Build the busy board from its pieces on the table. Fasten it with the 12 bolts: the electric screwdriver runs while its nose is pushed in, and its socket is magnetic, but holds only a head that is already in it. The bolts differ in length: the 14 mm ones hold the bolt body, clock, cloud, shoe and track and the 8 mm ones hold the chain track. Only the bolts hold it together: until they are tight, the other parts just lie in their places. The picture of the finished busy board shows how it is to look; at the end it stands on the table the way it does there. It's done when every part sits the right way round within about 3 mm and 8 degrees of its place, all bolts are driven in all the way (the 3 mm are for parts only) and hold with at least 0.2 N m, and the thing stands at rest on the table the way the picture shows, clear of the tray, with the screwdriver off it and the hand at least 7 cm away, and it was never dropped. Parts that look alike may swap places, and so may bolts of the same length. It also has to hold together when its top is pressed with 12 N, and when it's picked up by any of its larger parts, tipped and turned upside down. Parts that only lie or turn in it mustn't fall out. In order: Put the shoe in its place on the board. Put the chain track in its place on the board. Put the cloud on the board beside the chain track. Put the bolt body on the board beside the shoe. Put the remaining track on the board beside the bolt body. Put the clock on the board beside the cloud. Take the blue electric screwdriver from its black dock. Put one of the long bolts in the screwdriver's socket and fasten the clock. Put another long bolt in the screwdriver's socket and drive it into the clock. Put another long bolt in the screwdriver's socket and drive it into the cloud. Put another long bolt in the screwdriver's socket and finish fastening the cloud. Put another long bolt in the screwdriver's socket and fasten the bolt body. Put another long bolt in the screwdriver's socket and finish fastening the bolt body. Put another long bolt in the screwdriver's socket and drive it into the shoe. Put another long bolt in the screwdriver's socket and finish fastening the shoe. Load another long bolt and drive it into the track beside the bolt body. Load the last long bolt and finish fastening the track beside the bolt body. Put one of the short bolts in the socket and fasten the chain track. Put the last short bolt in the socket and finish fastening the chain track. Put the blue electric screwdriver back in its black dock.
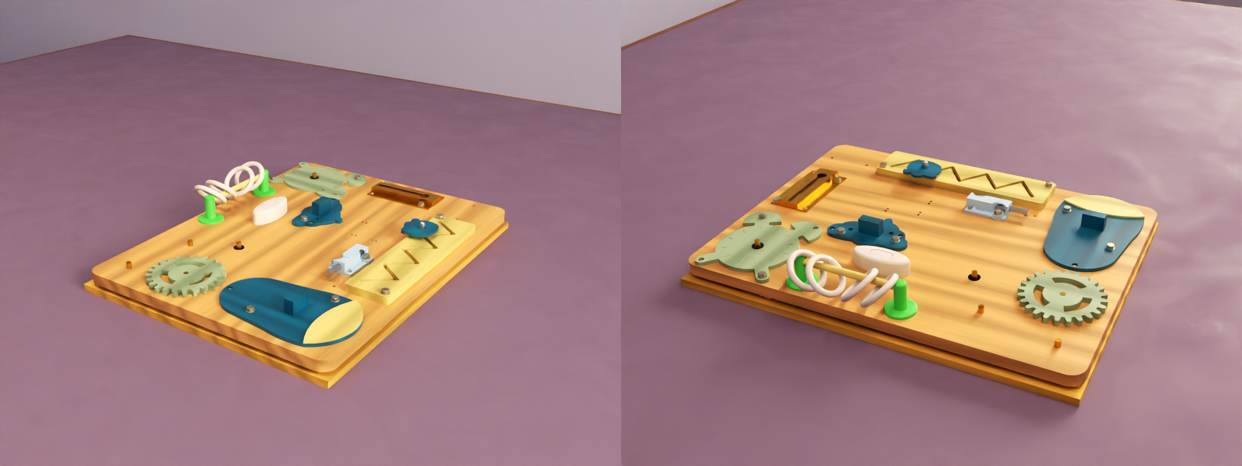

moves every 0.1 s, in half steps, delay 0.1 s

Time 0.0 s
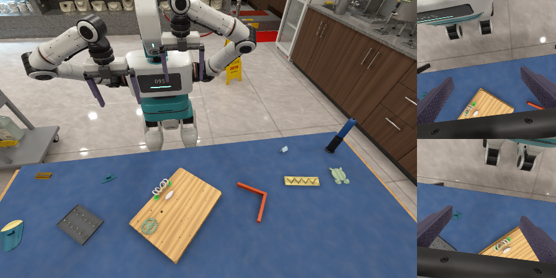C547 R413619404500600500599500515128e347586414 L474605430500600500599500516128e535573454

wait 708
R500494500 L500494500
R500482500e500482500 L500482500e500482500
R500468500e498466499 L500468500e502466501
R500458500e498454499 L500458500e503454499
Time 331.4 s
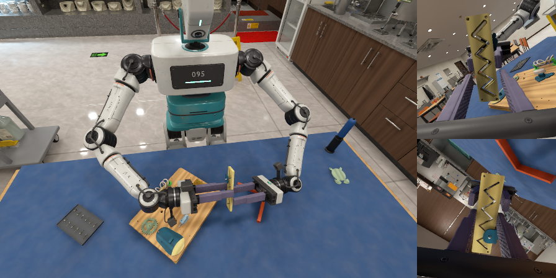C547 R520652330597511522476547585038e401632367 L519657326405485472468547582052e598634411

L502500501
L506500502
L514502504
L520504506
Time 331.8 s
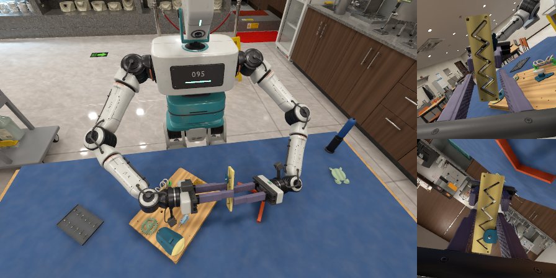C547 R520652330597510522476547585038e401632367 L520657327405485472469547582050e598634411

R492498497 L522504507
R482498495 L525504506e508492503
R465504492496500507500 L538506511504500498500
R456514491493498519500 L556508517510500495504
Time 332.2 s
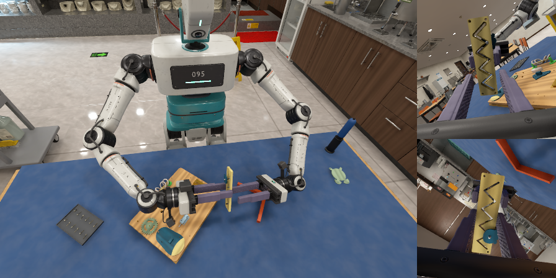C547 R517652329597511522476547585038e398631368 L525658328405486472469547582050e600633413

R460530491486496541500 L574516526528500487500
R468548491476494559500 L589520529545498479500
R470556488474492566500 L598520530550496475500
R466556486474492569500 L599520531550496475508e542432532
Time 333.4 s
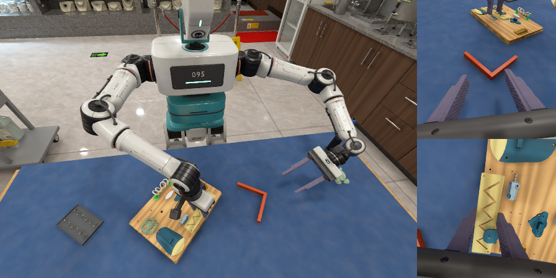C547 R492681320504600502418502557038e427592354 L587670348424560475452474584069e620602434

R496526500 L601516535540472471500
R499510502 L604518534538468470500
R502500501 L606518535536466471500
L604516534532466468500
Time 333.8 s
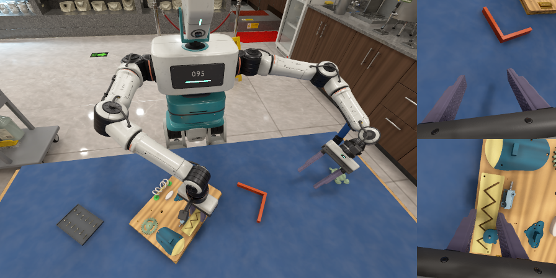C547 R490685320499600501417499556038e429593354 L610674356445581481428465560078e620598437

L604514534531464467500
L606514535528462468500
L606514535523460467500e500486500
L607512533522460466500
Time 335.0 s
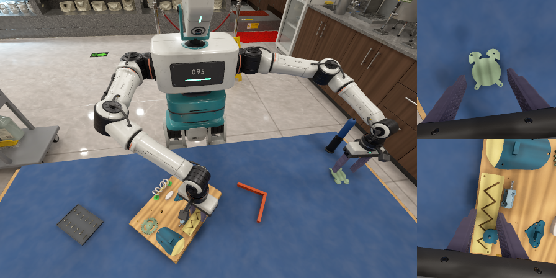C547 R491685320500600501417499556038e429593354 L658684372500600500400500495078e620596435

hold
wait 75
R500504500 L500508500
R499514502 L500520500502500501500
R499520502 L502530501
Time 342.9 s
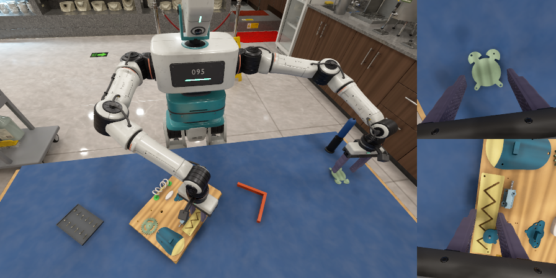C547 R491687320500600501417499556038e429593354 L658686372500600500400500495078e620596434

R500518500 L500536500
R501512498 L500536500
R500508500 L500530500
L500520500500500500460
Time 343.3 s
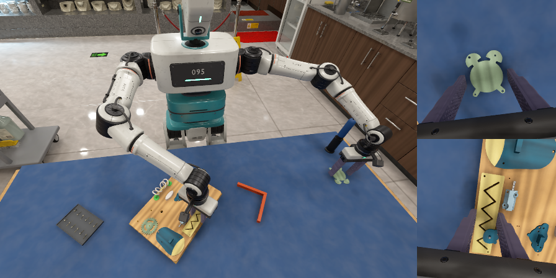C547 R491690320500600501417499556038e430595354 L658693372499600500400499495078e619599431

R500504500 L500508500500500500460
L500500500500500500460
R500504500 L500500500
R500504500
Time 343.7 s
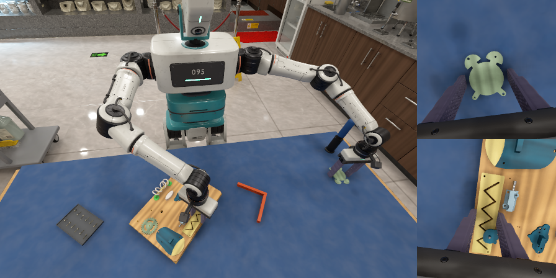C547 R491690320500600501417499556038e430595354 L658694372499600501400499495063e619600431

R499504502 L500500500500500500460
R499506502 L500500500500500500490
L500500500500500500490
L500500500500500500490
hold
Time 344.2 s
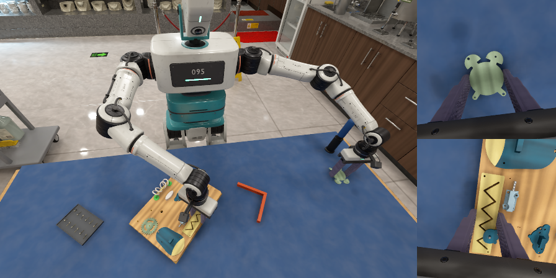C547 R491690320500600501417500556038e430595354 L658694372499600501400499495062e619600431

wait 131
R499504502 L501496498
R499502502 L501488498
R499500502502500501514 L496474500
R499500502502500501506 L487456499498500503500
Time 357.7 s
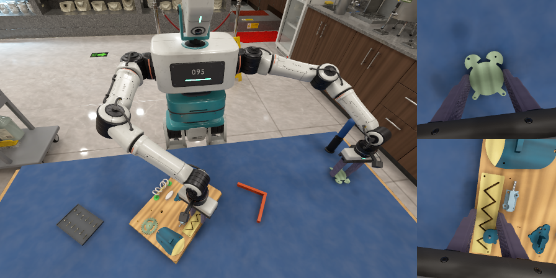C547 R491690320500600501417499556038e430595354 L658691372499600501400499495062e619598432

R500496500 L464452493491504511500
R500488500 L429460485484508521500
R502474501499496497500 L401470479479512529500
R503462502501488491500 L391472477477514533500
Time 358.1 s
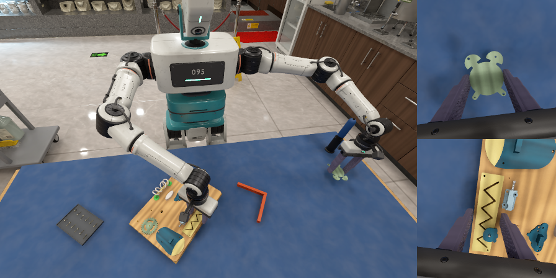C547 R491687320500600501416499555044e429594354 L644682369486599490401486501062e621596442

R508458505505476482496 L388470478476514534500
R516460515508458469500 L387470480476512534500
R520464520508444462500 L390472479476512534500
R519466522508440458500 L389470476474512533500
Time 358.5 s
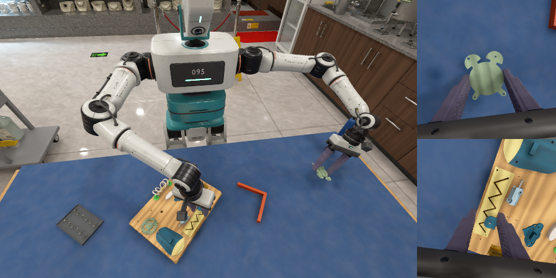C547 R494679323519598509406516529040e418594354 L620676365461589475408464515062e622596451

R520466520505444456494 L389470476472512532500
R519468519499448457500 L391468477473510530500
R516470515498456463500 L391466477472510529500
R512480510498470473500 L393466478471510531500
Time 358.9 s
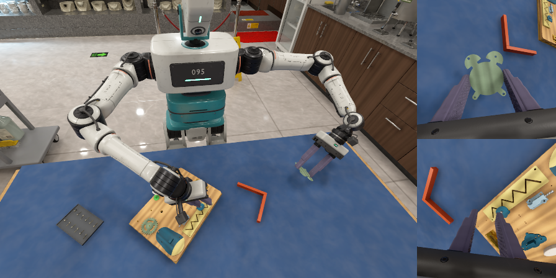C547 R498671327542588522411545492034e409600356 L596669360441572463419450532062e622596455

R509486508499480480500 L394466479471508531500
R507488507498482482500 L394468479469508530500
R508482510495478475495 L394468479470508528500
R512474515491468463500 L394466479470506528500
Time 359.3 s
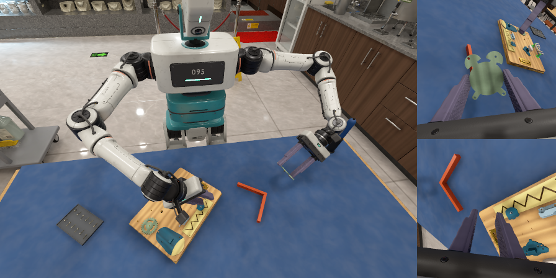C547 R500668329553581527422559477034e405604357 L572661355425547454434443549062e622597455

R515468517487460454490 L396464481468504527500e500508474
R517466518484462451500 L397464483468502527500
R513470513486470460500 L398464484468502527500
R506482509490482472500 L398466484468502527500
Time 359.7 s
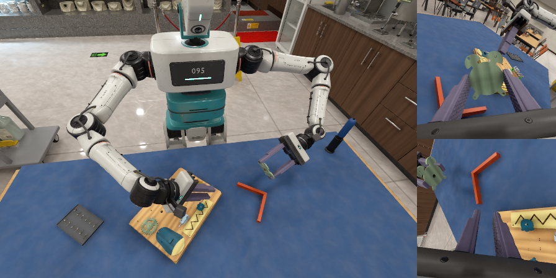C547 R503661332568564536455575452024e402611360 L549653351417519448447444564062e621601448

R506486506492488478500 L400464481468502527500e491544447
R507484507491486477500 L402464482468500527500
R510478511487482468500 L414464485470500524500
R513466513480478454500 L436472492476500518500
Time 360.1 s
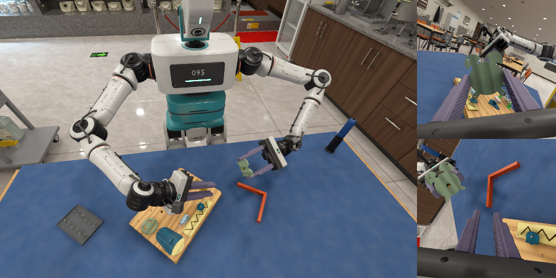C547 R505657334576552540476578442024e401617361 L528646348415490448459451577062e618612437

R514460516475476443500 L461484494486500510500
R514458516471478438500 L483494496495500504500
R516458520469480437500 L497498501
R519458522469482437500
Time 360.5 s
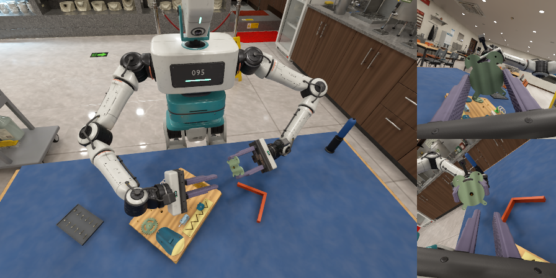C547 R508647338586525545520564426024e401628365 L523643347416482449461454580062e616616434

R524466522476488449500e527534513
R533486523487494472500
R530498520
R517502511498498499500
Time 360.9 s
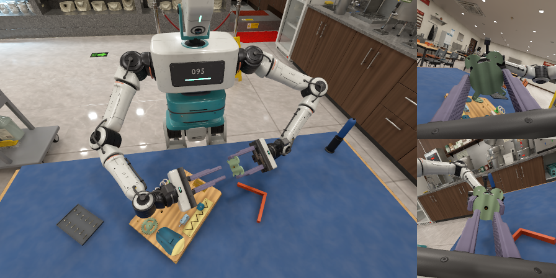C547 R514643343587509548539548421024e406633368 L523643347416482449461454580062e616616434

hold
R500500500500500500500
hold
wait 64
R509500504
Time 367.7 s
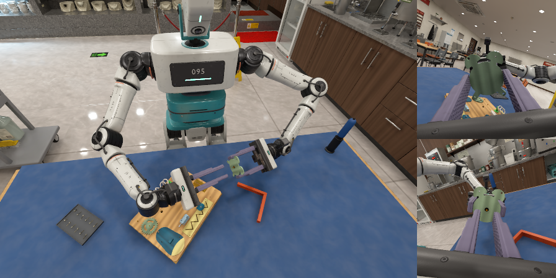C547 R514643343587509548539547421024e406633367 L523643347416483449461454580062e616616434

R527502513503500499500
R539502520
R538502522
R528502516500502500500
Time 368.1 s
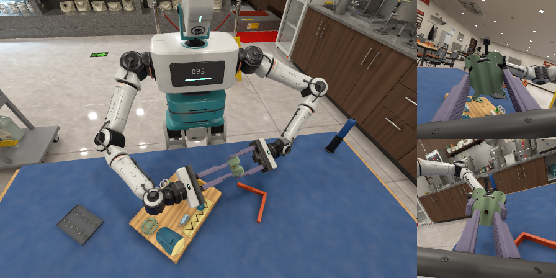C547 R521644346587508549539548422024e410635368 L523643347416483449461454580062e616616434

hold
R502500501
hold
R500500500500500500476
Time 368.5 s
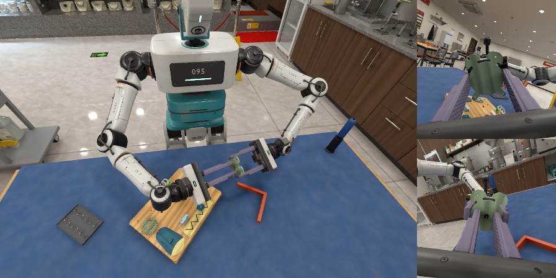C547 R523644348587508548539548421024e410635368 L523643347416483449461454580062e616616434

hold
hold
hold
hold
hold
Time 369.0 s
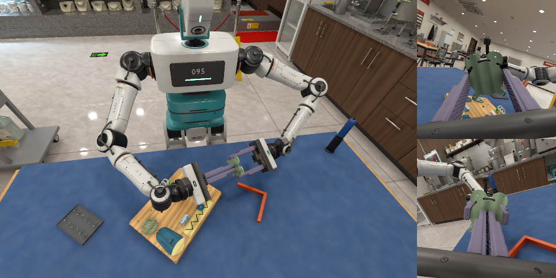C547 R523644348587508548539548421003e410635368 L523643347416483449461454580062e616616434

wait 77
L500500500499500502514
L500500500499500502512
hold
hold
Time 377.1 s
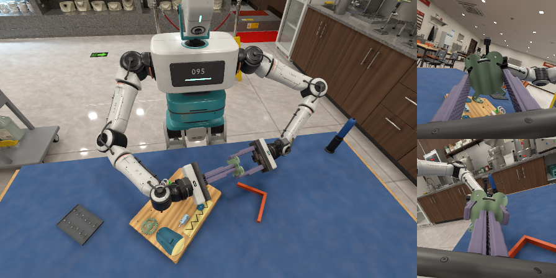C547 R523644348587508548538548421003e410635368 L523643347416482448461454580062e616616434

hold
hold
hold
L503500502
L507502504
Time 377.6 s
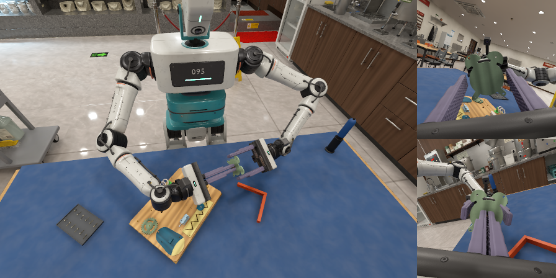C547 R523644348587508548539548421003e410635368 L524643347416482449461454580074e616616434

L512504508
R498500499 L518504509
R492500495 L520504510
R481500493499500502500 L523502512501500498500
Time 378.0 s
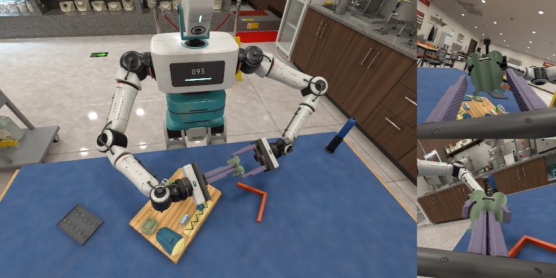C547 R522644347587508548539548421003e410635368 L527644349416482448461454580074e617615436

R464504489499502509500 L535504520502500497500
R449514494499502521500 L554504527507500493500
R440538509493504543500 L573498535519500486500
R435556527490508563500 L587492539527500480493
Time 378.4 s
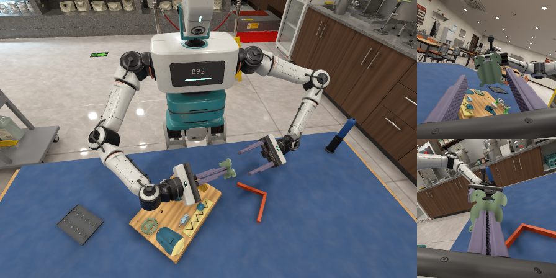C547 R512648347585525546528552419003e400630368 L538645355416491447458451576074e620607446

R431560534489510569500 L592490542530498479500
R433558533490512567500 L593490541531498477500
R443548525490512556500 L594490539531500477500
R455534518492510542500 L594490539531500477495
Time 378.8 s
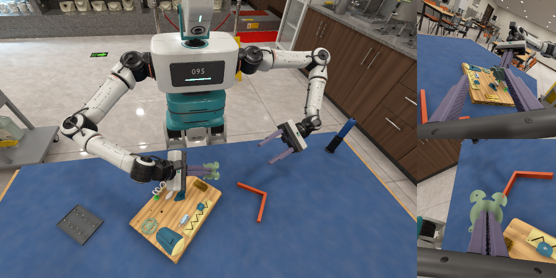C547 R498660353567566534494551414003e387615367 L559642364417518447447443563067e621593465

R471524512496506528500 L594492539531498477500e485474560
R477518509498504522500e497476493 L594492539531496477500
R466526516494508532500 L593490541531494477500
R450536522488514545500 L594488542530494476494e489480528
